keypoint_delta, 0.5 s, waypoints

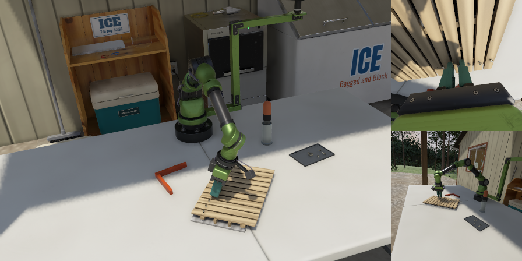R 5 808 1025, -29 95 10, -35 0 -94, 15. Camera 1622, -4 49 87, 100 8 0

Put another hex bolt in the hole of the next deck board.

R620478585458495466504494441
